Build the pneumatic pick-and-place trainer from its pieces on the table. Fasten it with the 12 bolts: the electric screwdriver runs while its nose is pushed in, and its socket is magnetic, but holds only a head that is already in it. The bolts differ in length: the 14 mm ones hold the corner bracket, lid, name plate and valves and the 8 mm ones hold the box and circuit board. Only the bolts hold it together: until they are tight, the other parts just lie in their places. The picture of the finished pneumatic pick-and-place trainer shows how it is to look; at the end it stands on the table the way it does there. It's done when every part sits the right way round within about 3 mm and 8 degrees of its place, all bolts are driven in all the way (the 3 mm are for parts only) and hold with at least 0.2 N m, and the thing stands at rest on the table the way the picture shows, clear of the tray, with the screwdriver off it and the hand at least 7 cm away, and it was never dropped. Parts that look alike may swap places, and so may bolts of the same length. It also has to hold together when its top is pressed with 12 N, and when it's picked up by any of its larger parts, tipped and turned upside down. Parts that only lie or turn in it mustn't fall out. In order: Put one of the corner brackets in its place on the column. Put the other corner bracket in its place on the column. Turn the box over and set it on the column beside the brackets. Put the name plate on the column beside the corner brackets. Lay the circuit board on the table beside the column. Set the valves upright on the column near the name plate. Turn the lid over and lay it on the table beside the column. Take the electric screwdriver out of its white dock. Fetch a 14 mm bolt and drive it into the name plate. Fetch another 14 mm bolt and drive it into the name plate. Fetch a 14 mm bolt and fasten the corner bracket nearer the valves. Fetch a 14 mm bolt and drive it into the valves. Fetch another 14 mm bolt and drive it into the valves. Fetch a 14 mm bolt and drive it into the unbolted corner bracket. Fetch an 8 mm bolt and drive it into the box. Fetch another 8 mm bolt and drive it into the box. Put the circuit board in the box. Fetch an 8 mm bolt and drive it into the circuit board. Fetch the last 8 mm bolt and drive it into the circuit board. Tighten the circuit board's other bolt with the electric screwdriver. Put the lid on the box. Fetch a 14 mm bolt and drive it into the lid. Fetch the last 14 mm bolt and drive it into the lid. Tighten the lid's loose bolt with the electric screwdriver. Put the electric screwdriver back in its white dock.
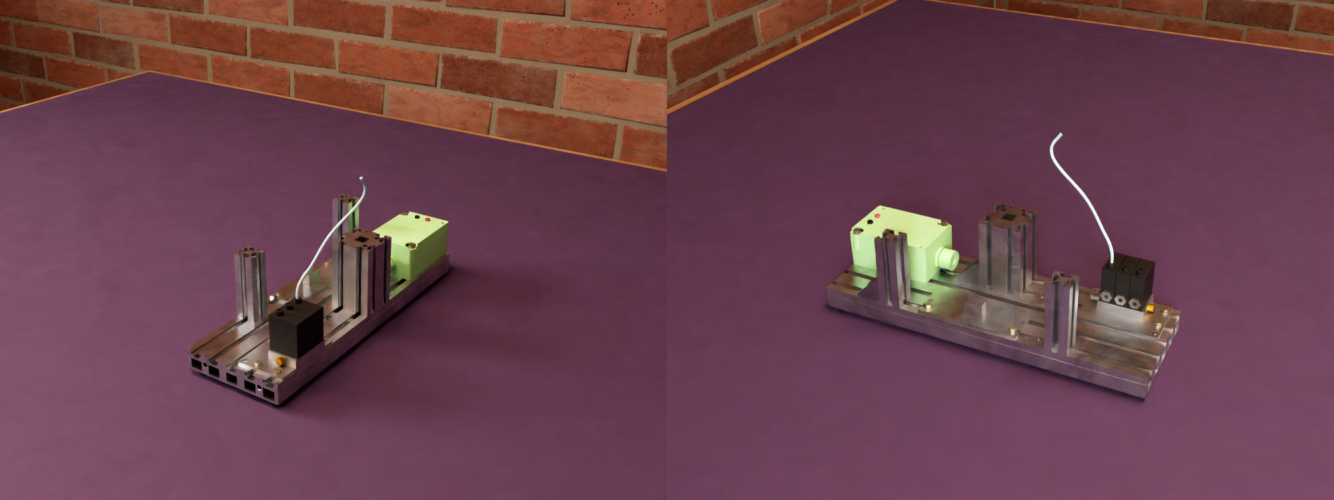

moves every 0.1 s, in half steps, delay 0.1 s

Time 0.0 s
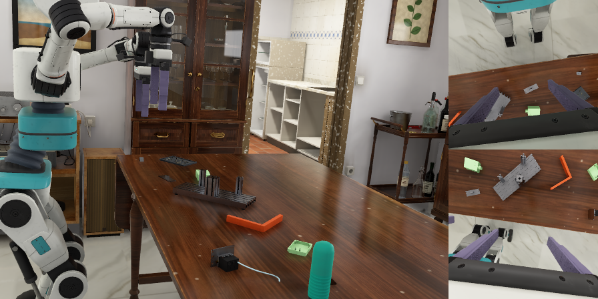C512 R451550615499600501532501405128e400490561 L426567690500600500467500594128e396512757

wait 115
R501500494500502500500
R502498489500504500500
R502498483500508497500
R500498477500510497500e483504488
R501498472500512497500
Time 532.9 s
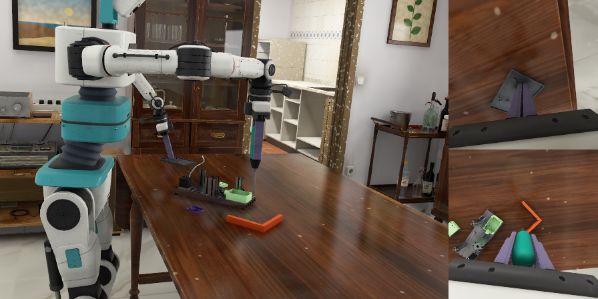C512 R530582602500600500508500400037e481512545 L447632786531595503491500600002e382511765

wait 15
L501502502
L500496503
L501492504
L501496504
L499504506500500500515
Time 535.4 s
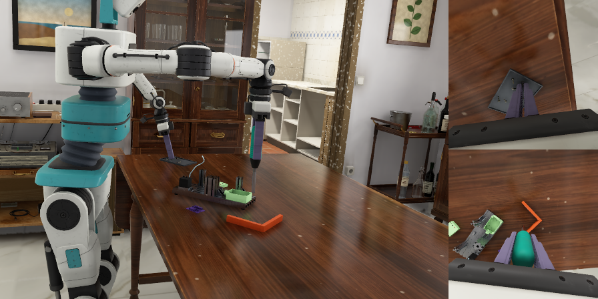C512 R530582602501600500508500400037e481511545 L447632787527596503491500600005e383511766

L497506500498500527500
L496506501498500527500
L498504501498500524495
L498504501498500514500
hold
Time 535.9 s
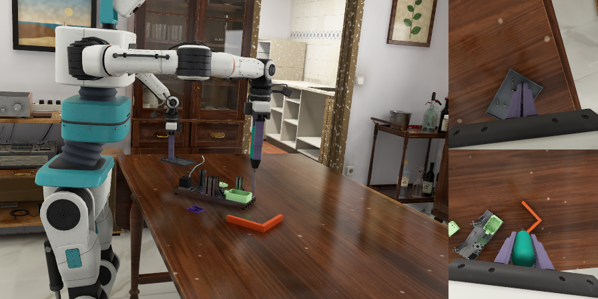C512 R530582602500600500508500400037e481512545 L447633787501600500491500600002e393517767

hold
hold
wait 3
L500500500
L500492500
L500484497500504500500
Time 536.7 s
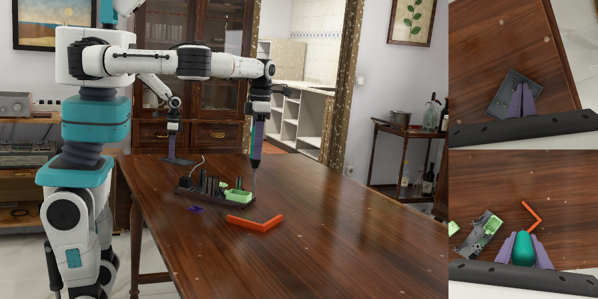C512 R530582603500600500508500400037e481512545 L447633787500600500491500600002e393517767

L506482491500516500500
L511486482500530500500
L515492471500546500500
L519494463500560500500
L525494453500572500500
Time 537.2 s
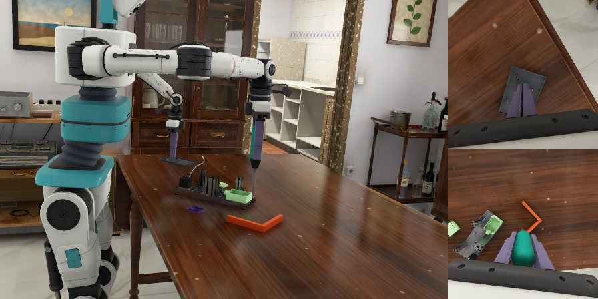C512 R530582603500600500508500400037e481512545 L450629781500600500526500597002e392516767

L527494449500578500500
L527494447500582500500
L529494445498584501500
L529494445498584501500
L529494445500582500500
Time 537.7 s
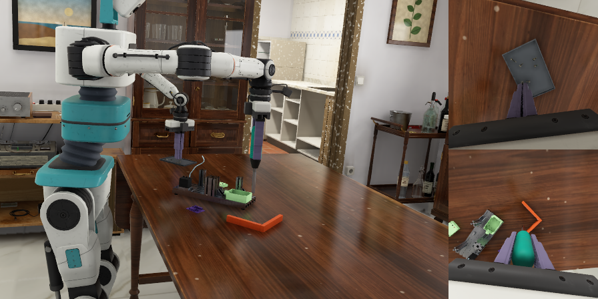C512 R530582603500600500508500400037e481512545 L457627768500600500582500557002e395517767

L529494445499582498500
L527492447497584500500
L529494445500584500500
L530494447502582499500
L530494447502582499500e532508499
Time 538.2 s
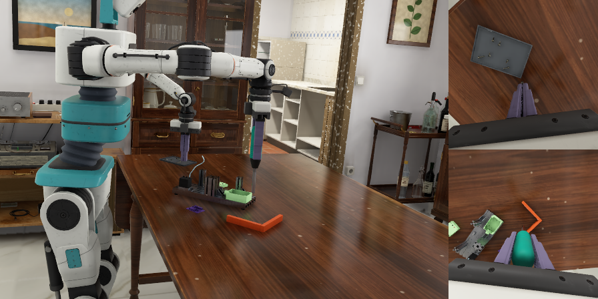C512 R530582603500600500508500400037e481512545 L465625752500600500598500481002e400521767

R500494500 L530494447500584497500
R500486500 L533492447502584496500
R498476501503502500500 L527496447504582495500
R493466510504502499500 L530494447503582490500
R484466525507502500500 L532494446502582489500
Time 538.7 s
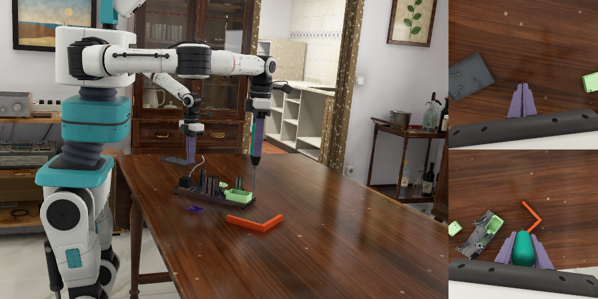C512 R530579603500600502507502400037e481511544 L473624737505600501555499416002e409523766

R469482546513506500500 L532492446501582484500
R458498564520508500500 L533492445497582480500
R450508576524508499500 L535492443495580476500
R446510584524510499500 L534492442492578473500
R441510588527510499500 L531492439489578473500
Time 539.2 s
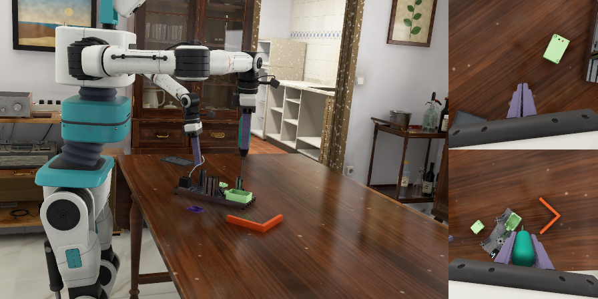C512 R519577619502598518501518402037e480512542 L482622722520597490479495402002e411525766

R441508588527510499500e499516496 L530492440485578474500e507496500
R445508582527510499500 L528490441483576478500
R448506580524508499500 L526490445481572482500
R448506577524508499500 L519492445479572486500
R450506576524508499500 L517490447478570484500
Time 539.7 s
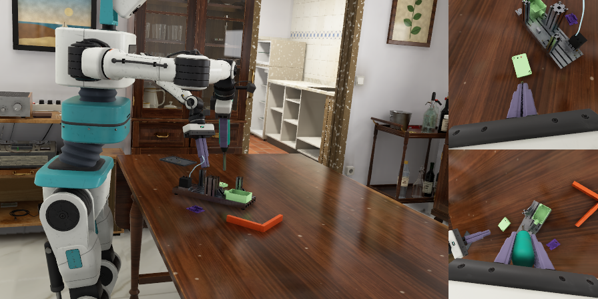C512 R504580642506591540492541409037e481517542 L489620706522588459420493441002e414525765

R451506578524510499500 L516490445476570488500
R448506580524510499500 L516490445474570489500
R456514574522508499500 L512488450476564491500
R472522562516504501500 L507490460481554492500
R487524545508502501500 L504494472488538494500
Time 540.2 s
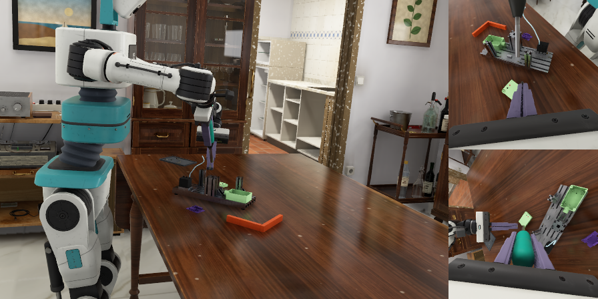C512 R491584664511580558485559421037e482527550 L494617692494574433400497506002e433536757

R498522527 L502498483492524496500
R501514512502500499500 L501498492496512498500
hold
L502500499500502500500
R500498500
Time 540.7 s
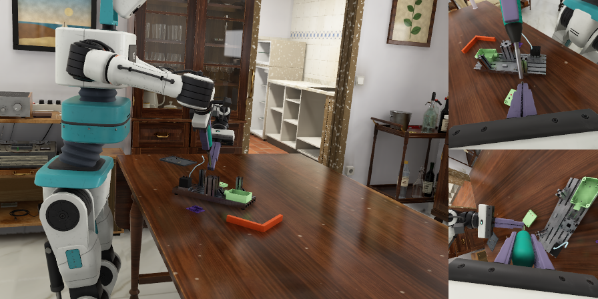C512 R490588668511579560485561422037e483530553 L494616689487571431402499517002e437538754

L500500500
hold
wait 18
R500500500
R500502503
R500504503
